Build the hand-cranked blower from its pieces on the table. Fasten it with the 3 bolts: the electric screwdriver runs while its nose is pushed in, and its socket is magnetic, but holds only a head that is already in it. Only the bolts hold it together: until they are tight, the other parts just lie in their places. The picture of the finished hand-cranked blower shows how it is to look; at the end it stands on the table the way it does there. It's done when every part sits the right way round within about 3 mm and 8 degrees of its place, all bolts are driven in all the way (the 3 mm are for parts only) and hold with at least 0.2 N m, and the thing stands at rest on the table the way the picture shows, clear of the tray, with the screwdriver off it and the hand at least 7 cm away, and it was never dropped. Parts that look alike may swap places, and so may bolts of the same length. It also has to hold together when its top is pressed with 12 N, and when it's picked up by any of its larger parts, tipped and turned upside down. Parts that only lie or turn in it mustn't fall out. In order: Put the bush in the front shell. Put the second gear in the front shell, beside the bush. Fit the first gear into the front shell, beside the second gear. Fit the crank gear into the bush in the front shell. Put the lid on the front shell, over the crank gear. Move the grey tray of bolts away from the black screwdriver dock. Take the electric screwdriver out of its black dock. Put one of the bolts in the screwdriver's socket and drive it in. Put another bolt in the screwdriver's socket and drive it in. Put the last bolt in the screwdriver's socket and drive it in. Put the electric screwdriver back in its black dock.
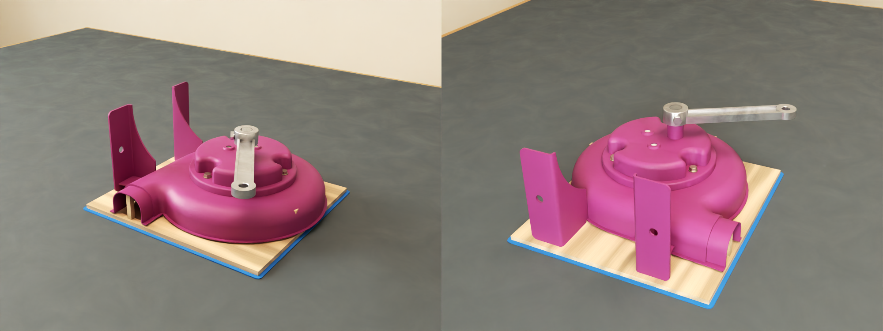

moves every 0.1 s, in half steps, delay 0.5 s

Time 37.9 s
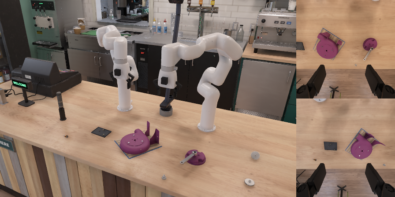C526 R459656615500600500590500456089e434603718 L526655578500600500590500456089e619600630

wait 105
R500500500500500500460
R487508498500506500460
R469520494500514500460
R448536492500524500460
R434548492500530500465
R423556491500536500500
R421558488500538500500
R421556483500536500500
R419552480498536501500
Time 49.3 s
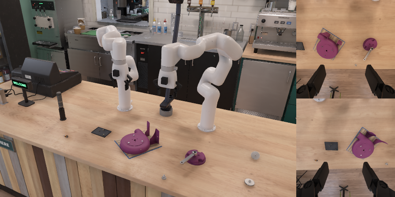C526 R454659614500600500587500450069e435603718 L526655578500600500590500456089e619600630

R418550482498536501500
R414554487498538501500
R417554490498536501500
R418554491498536501500
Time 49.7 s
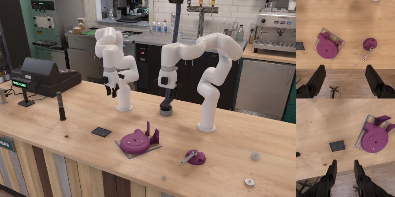C526 R438671611500600501570500429039e438602716 L526655578500600500590500456089e619600630

R417554490498538501500
R416550486498538501500
R417552485498536501500
R420552486498536501500
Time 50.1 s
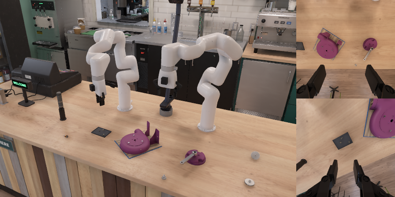C526 R420682608500600500548500412038e441600709 L526655578500600500590500456089e619600630

R416554486498538501500
R418552482498536501500
R416554483498538501500
R421554483498536501500
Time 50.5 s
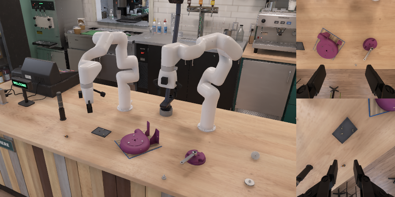C526 R402694605500600500522500402038e446598694 L526655578500600500590500456089e619600630

R421554483498536501500
R427554482498534501500e483550416
R443544487498526501500
R461530491500518500500
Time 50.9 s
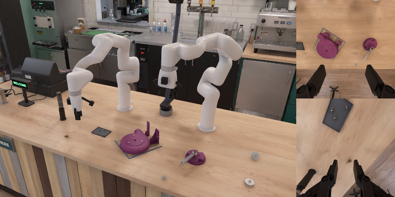C526 R384706602500600500494500400038e450603672 L526655578500600500590500456089e619600630

R478514493498510501500
R495506496498504501500
hold
hold
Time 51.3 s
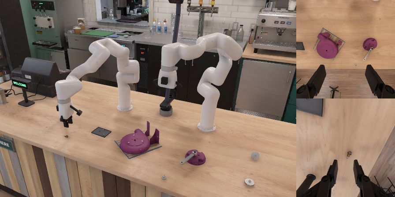C526 R368717599500600500468500405038e446613654 L526655578500600500590500456089e619600630

hold
R502500499
hold
hold
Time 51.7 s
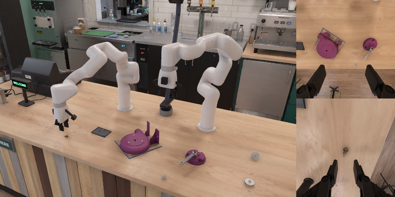C526 R364720599500600500462500408038e445615652 L526655578500600500590500456089e619600630

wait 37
R500506500500504500490
R499520503500516500500
R499534507500526500500
R496540509500528500500
R495542507500524500500
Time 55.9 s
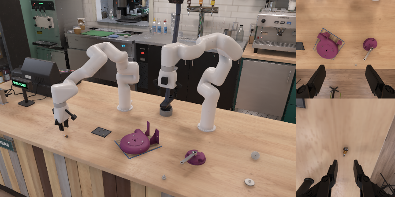C526 R364720598500600500462499408038e445615652 L526655578500600500590500456089e619600630

R497540504500516500500
R501536502
R498534501
R499526503
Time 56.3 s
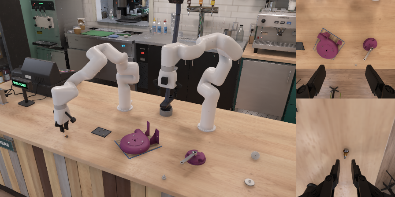C526 R363726599500600500448500415028e444617649 L526655578500600500590500456089e619600630

R502512499
R500502500
hold
R500500500500500500472
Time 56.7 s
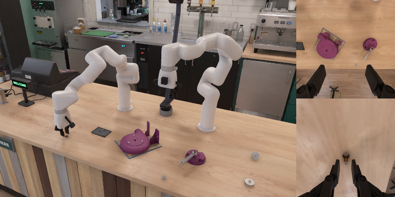C526 R363734600500600500442500419028e443621646 L526655578500600500590500456089e619600630

hold
hold
hold
hold
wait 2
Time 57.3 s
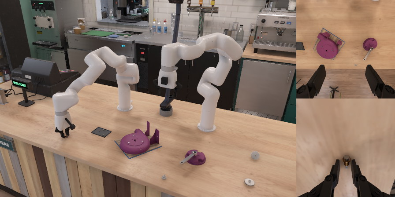C526 R363736600500600500442500419028e442621645 L526655578500600500590500456089e619600630

hold
hold
hold
hold
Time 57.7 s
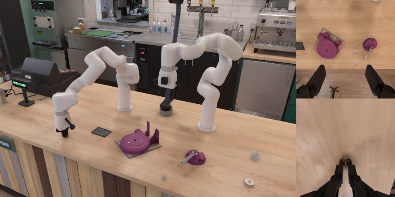C526 R363736600500600500442500419011e442621645 L526655578500600500590500456089e619600630

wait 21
R500490500 L491500500501498502460
R502470499e511490508 L473502501503494505460
R509452495499500498500 L449504502506488511460
R524444494497500495500 L426506506508482516460
R545444494493500490500 L411508507512478518460
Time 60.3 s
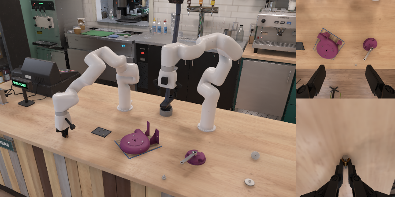C526 R363736600500600500442500419011e442621645 L526655578500600500590500456089e619600630

R573448493487500484500 L404508508513478520461
R593450491483500482500 L400508508514476522500
R593450491482498480500e516454573 L399506506516476521500
R593450491484498479500 L400506504518476520500
